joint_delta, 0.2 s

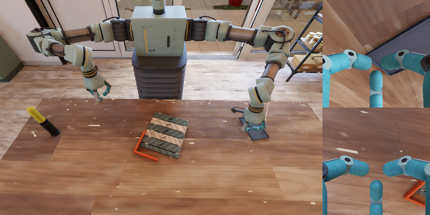R joints 101 64 -94 129 -119 112 137, 370 -296 172, 0 1 -100, 30 95 1, 22, tips 0 -19 133, 16 9 132, -16 9 132. L joints 106 66 -128 101 -126 81 -161, 468 472 58, 11 23 -97, -99 -5 -12, 15, tips 0 15 133, 13 -8 133, -13 -8 133. Torso joints 300. Base. Camera 894 30 748, -63 -3 -78, -3 100 -1

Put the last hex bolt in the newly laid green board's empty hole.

R500501500501499500499500 L501501500501499502501499t500500500i500500500m500500500 B502546499
